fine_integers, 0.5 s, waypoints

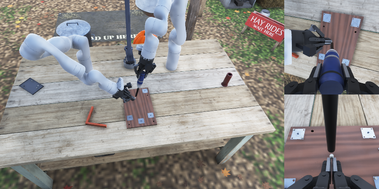R 393 -31 831, 0 71 -71, 100 0 0, 2. L 390 32 1037, 2 -18 -98, -18 97 -18, 34. Camera 1171 -114 1844, -61 12 -78, 15 99 3
39257,-3142,83127,-17628,-17600,-7286,178,38989,3195,103698,-2789,31136,-2898,3416

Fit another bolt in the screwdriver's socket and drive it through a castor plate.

39257,-3145,83228,-17628,-17602,-7285,0,38966,2803,102537,-2788,31121,-2935,46
